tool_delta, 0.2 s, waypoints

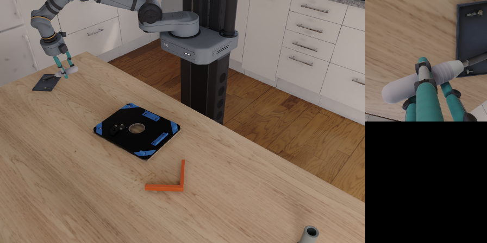R -577 833 1393, 10 98 20, -86 18 -47, 45. Base. Camera 1651, 0 64 77, 100 0 0

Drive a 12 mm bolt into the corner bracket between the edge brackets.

R498503499500500500486 B500500500
